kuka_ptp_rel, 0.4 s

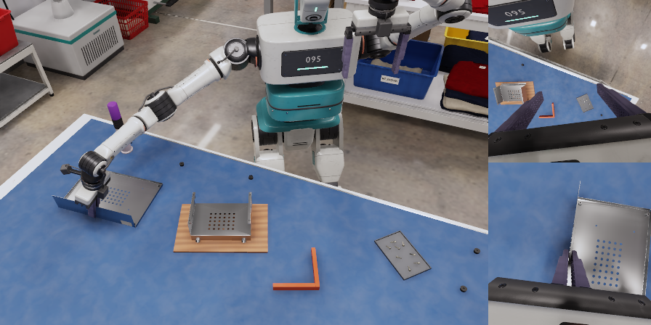R joints 48 61 -25 36 -141 85 -102, 387 -770 25, -11 -29 -95, -92 39 -1, 8. L joints 136 25 -86 83 132 -115 70, 356 111 468, 0 0 -100, 0 100 0, 128. Torso joints 312. Base. Camera 1330 -286 1111, -72 3 -70, 8 100 -5

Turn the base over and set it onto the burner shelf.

R: PTP_REL {A1 -0.04, A2 0.02, A3 0.01, A4 -0.12, A5 0.04, A6 -0.11, A7 -0.10}
R: GRIP(0.0)
SET_base({forward 0.2, left 0.0, turn_left 0.04})
